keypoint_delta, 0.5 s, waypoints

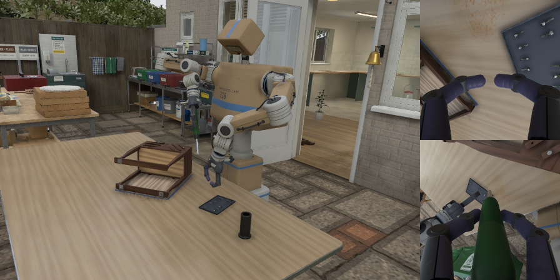R -57 361 1487, 12 88 -47, 16 45 88, 23, tips 0 -19 145, 0 20 146. L 19 573 1306, -21 93 31, 50 37 -78, 10, tips 0 14 130, 0 -13 131. Base. Camera 654, 1 28 96, 100 -4 0

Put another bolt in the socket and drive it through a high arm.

R479451474484539576479511555t500527487i500459476 L492514493509507452546520473t500500500i500500500 B500500500
